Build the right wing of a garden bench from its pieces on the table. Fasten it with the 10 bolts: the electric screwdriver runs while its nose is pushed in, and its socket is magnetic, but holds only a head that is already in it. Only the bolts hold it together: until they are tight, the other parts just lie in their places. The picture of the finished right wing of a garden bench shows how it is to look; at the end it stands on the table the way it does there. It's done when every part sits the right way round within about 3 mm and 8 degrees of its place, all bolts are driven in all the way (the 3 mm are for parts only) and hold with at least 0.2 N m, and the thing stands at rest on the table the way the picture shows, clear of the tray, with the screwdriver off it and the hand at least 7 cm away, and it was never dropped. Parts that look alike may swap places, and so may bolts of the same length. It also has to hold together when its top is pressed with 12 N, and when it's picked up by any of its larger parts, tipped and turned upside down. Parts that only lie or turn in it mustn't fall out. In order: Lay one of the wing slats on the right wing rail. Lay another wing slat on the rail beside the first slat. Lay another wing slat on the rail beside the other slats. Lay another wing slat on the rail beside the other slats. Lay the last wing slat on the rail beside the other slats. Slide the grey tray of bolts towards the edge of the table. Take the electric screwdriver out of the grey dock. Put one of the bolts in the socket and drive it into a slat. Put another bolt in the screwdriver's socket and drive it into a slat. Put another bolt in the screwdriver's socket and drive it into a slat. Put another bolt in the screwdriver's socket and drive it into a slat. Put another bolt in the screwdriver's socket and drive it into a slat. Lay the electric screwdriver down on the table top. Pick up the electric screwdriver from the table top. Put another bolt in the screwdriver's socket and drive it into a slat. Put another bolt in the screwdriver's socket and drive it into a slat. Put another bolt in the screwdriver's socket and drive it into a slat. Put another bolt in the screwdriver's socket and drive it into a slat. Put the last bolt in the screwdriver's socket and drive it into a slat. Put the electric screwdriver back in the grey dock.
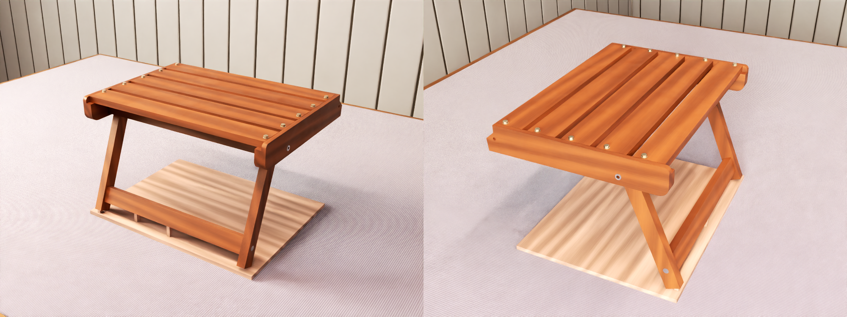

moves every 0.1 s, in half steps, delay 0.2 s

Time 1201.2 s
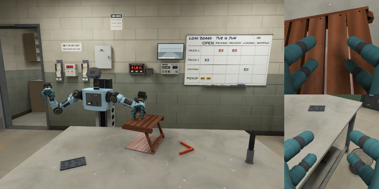C510 R277575634543534416411500454045t518469631i519531631m481531631r481469631e260627709 L490600559485562423410524537039t519528631i519472631m481472631r481528631e489609664

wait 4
Lr500502501
L499500503
hold
L499502503
hold
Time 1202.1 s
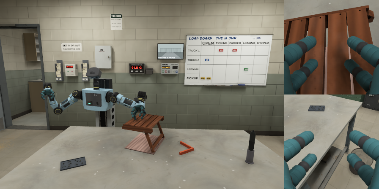C510 R277575634543534416411500454045t518469631i519531631m481531631r481469631e260627709 L490600559485563424410524537039t519528631i519472631m481472631r481527631e489608664

L499502503r500503500
L497502503
Lr500504500
L497500503
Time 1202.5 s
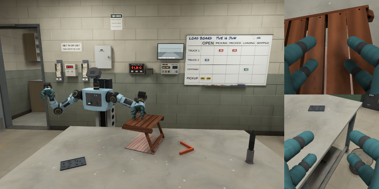C510 R277575634543534416411500454045t518469631i519531631m481531631r481469631e260627709 L490600559485563424410524537039t519528631i519472631m481472631r481526631e489608664

L497500503r500506501
L495500504
Lr500507501
hold
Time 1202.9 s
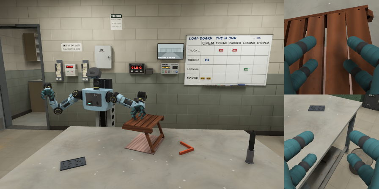C510 R277575634543534416411500454045t518469631i519531631m481531631r481469631e260627709 L490600559485563424410524537039t519528631i519472631m481472631r481525631e489609664

L497502503r500508501
hold
L496500502r500506501
L496500502r500504501
